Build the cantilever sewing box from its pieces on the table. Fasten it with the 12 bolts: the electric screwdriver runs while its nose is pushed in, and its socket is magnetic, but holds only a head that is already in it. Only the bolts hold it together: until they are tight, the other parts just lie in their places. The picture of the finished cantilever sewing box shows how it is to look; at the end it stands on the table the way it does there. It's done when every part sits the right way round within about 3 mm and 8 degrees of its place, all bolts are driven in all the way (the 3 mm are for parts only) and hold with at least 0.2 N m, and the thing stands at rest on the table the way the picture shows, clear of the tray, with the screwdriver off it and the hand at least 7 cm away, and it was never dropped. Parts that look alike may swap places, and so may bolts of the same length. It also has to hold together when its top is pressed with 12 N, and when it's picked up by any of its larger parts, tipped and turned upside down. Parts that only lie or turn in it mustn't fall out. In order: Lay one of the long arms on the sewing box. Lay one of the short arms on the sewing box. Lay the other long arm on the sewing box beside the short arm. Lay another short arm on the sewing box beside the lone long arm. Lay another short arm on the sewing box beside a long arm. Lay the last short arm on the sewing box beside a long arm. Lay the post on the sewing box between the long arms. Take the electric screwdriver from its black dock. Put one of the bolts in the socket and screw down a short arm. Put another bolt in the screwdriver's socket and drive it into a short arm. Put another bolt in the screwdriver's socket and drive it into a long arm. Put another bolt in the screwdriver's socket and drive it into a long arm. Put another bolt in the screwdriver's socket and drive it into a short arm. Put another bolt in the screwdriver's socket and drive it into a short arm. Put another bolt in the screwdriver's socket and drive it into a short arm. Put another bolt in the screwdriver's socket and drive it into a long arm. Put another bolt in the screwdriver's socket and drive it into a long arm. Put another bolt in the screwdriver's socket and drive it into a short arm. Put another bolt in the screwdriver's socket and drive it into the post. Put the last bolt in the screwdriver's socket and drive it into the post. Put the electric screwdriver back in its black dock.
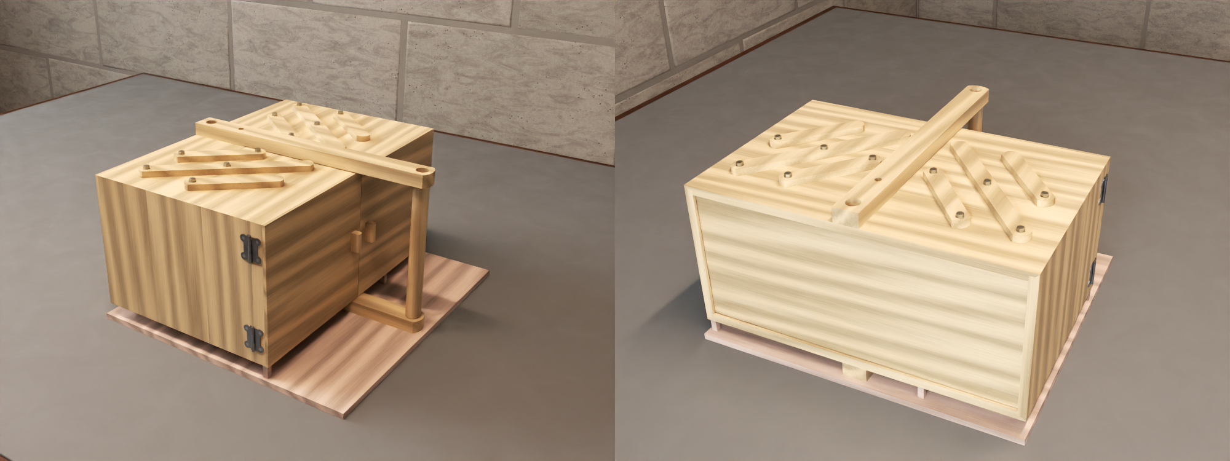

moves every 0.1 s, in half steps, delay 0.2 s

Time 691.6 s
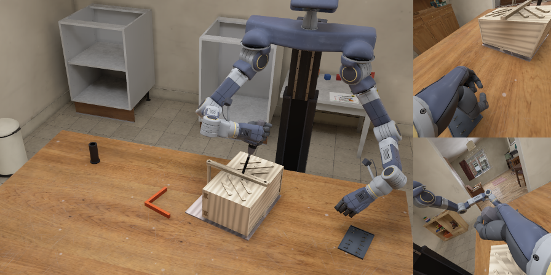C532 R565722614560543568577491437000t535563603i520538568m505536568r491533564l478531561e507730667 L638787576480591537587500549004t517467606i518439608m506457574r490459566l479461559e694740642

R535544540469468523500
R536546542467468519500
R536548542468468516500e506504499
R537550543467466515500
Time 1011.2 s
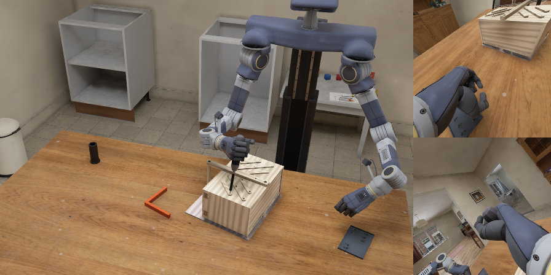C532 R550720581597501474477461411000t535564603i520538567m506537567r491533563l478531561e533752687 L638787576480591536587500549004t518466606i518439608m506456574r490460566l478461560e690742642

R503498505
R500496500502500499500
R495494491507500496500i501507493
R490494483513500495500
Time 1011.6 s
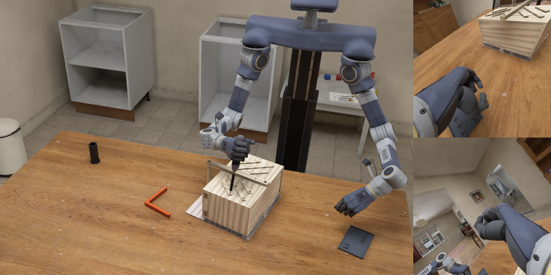C532 R551721581597501474477460411000t535564603i520538567m506537567r491533563l478531561e533752687 L638787576480591536587500549004t518466606i518439608m506456574r490460566l478461560e690742642

R487494478515500494500
R486492476517500493500
R488492475517502493500
R488492475515502494500
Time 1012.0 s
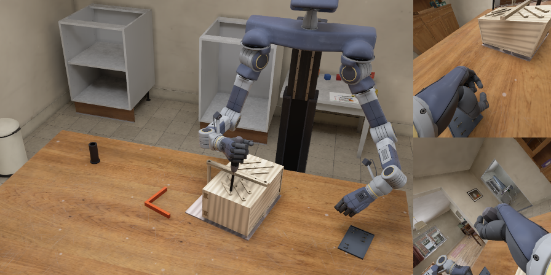C532 R548720577597498475475470408000t535564603i520538568m506537567r491533563l478531561e529750684 L638787576480591536587500549004t518466606i518439608m506456574r490460566l478461560e690742642

R487490478515502494500e472484484
R488492479515502494500
R490494483511500496500
R495496491506500499500
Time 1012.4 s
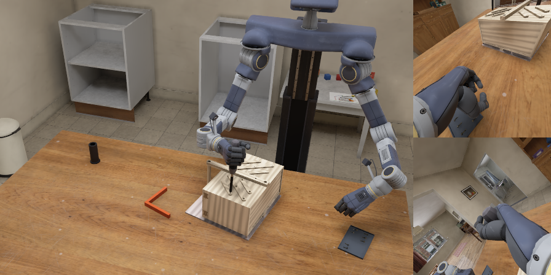C532 R546718571596496474473482405000t535564603i520538568m506537567r491533563l478531561e525748681 L638787576480591536587500549004t518466606i518439608m506456574r490460566l478461560e690742642

R497496499
Ri500507492
hold
hold
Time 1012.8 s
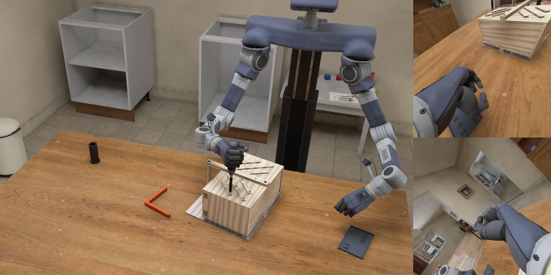C532 R544718568596495473473488405000t535564603i520538568m506537567r491533563l478531561e523746680 L638787576480591536587500549004t518466606i518439608m506456574r490460566l478461560e690742642

hold
Ri501507492
Rl500511486
hold
hold
Rm500508493
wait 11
Rl499510486
Rm499507492
hold
Ri501507492
hold
Rm500507492
hold
hold
hold
hold
R501498502
hold
R499500503
R499502503
R501502502
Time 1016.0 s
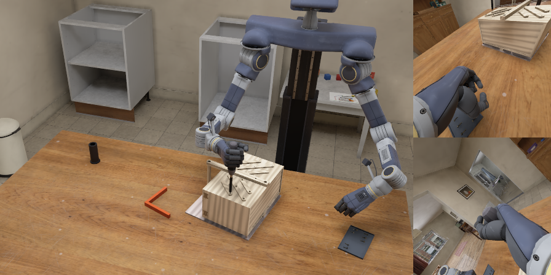C532 R544718568596495473473488405000t535564603i520538567m505537567r491533563l478531561e523746680 L638787576480591536587500549004t518466606i518439608m506456574r490460566l478461560e690742642

R501502502m500507492
hold
R502500503
hold
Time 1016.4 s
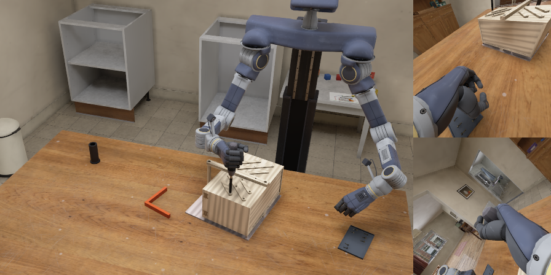C532 R544719568596495473472488405000t535564603i520538567m505537567r491533563l478531561e523746680 L638787576480591536587500549004t518466606i518439608m506456574r490460566l478461560e690742642

hold
hold
hold
Rm501508493
hold
hold
Rl500511486
Rm500507492
hold
Rm499507492
Ri501507491
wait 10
Rl499510487
hold
hold
Ri500507492
hold
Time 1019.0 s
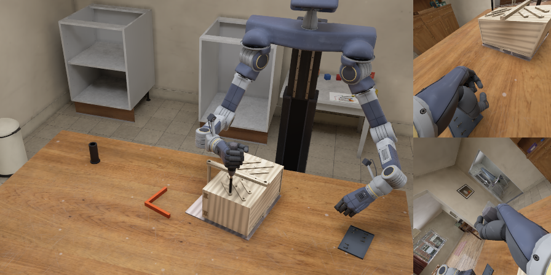C532 R544719568596496473472488405000t535564603i520538567m505537567r491533563l478531561e523746680 L638787576480591536587500549004t518466606i518439608m506456574r490460566l478461560e690742642

Rl499510486
Ri501507492
hold
Rm500508493
hold
hold
Rr499510490
hold
hold
hold
Rm500507492
Rl500510486
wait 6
R501500502
R501502502
R503506501
R503508501
R503508501
R503508501
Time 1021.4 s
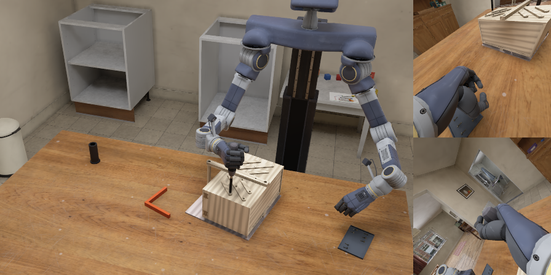C532 R545719568596496473472487405000t535564603i520538567m506537567r491533563l478531561e523746680 L638787576480591536587500549004t518466606i518439608m506456574r490460566l478461560e690742642

R503508501r498510490
hold
R501506502
hold
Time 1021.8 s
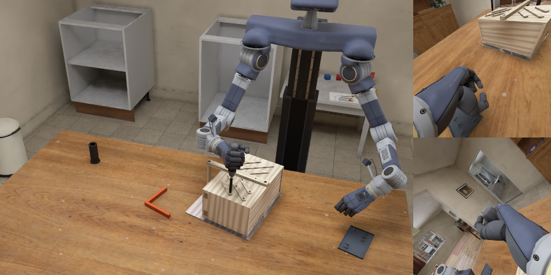C532 R545720568596497473473487405000t535564603i520538567m506537567r491533563l478531561e524746680 L638787576480591536587500549004t518466606i518439608m506456574r490460566l478461560e690742642

R499506503
R499508503
hold
Rr499510490l500510485
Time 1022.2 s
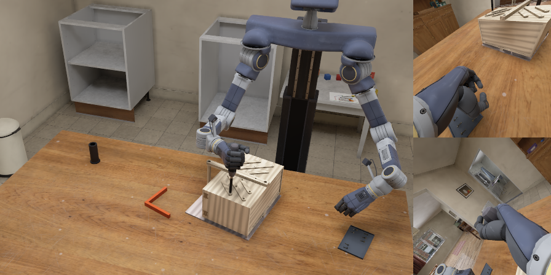C532 R545720568596497473473487405000t535564603i520538567m506537567r490533563l478531561e524746680 L638787576480591536587500549004t518466606i518439608m506456574r490460566l478461560e690742642

hold
hold
R500508500
hold
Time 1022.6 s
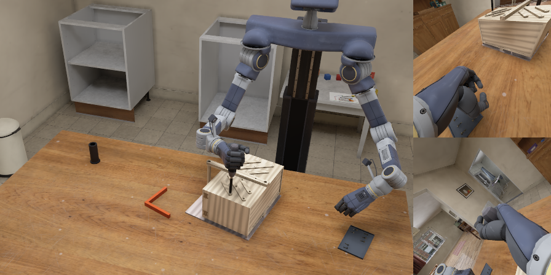C532 R545720568596497473473487405000t535564603i520538567m506537567r491533563l478531561e524746680 L638787576480591536587500549004t518466606i518439608m506456574r490460566l478461560e690742642

hold
R501508502
hold
hold
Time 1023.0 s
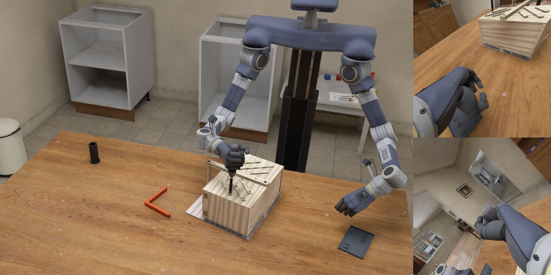C532 R545721568596497473473487405000t535564603i520538567m506537567r491533563l478531561e524746680 L638787576480591536587500549004t518466606i518439608m506456574r490460566l478461560e690742642

hold
R499508503l499510486
hold
R500508500
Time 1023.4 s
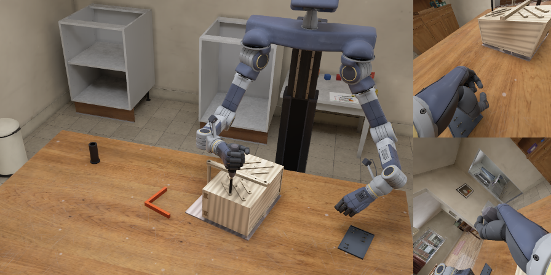C532 R545721568596497473473487405000t535564603i520538567m506537567r491533563l478531561e524746680 L638787576480591536587500549004t518466606i518439608m506456574r490460566l478461560e690742642

R500508500
hold
hold
hold
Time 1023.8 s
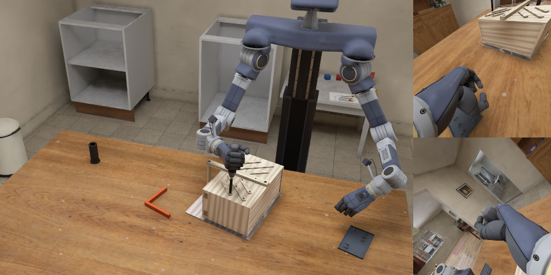C532 R545721568596497473473487405000t535564603i520538567m506537567r491533563l478531561e524746680 L638787576480591536587500549004t518466606i518439608m506456574r490460566l478461560e690742642

R499508503
hold
hold
R500508500
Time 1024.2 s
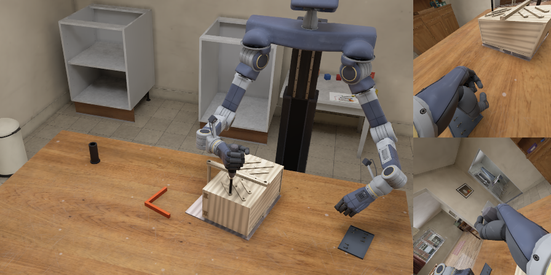C532 R545721568596497473473487405000t535564603i520538567m506537567r491533563l478531561e524747680 L638787576480591536587500549004t518466606i518439608m506456574r490460566l478461560e690742642

hold
hold
hold
hold
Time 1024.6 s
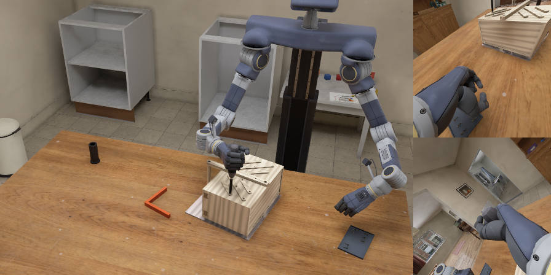C532 R545721568596497473473487405000t535564603i520538567m506537567r491533563l478531561e524747680 L638787576480591536587500549004t518466606i518439608m506456574r490460566l478461560e690742642

hold
Rl500511486
hold
hold
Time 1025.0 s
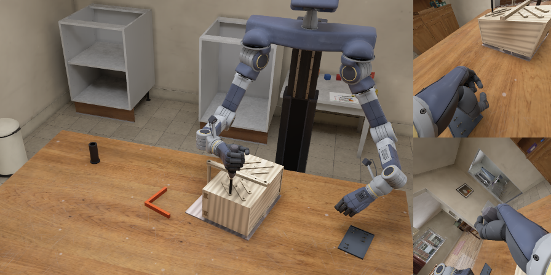C532 R545721568596497473473487405000t535564603i520538567m506537567r491533563l478531561e524747680 L638787576480591536587500549004t518466606i518439608m506456574r490460566l478461560e690742642

hold
hold
Rr499511490
hold
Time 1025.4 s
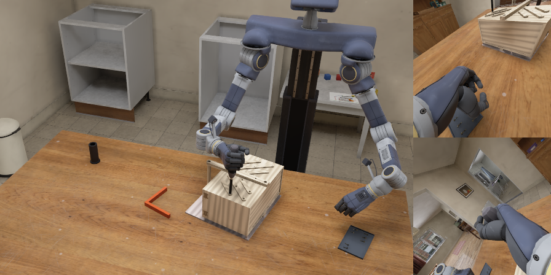C532 R545721568596497473473487405000t535564603i520538567m506537567r491533563l478531561e524746680 L638787576480591536587500549004t518466606i518439608m506456574r490460566l478461560e690742642

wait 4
Rm499508493
hold
Rr499511491
hold
Rl499510487
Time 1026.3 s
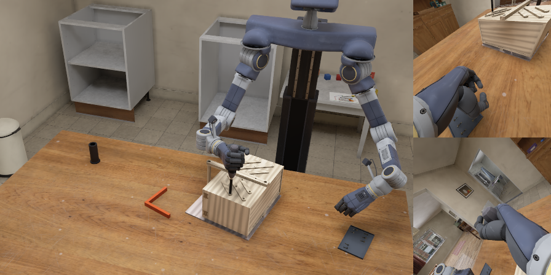C532 R545721568596497473473487405000t535564603i520538567m505537567r491533563l478531561e524747680 L638787576480591536587500549004t518466606i518439608m506456574r490460566l478461560e690742642

hold
hold
hold
Rm500507492
Rr498510490l499510486
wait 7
Rr499510489
Rm500507492
hold
hold
hold
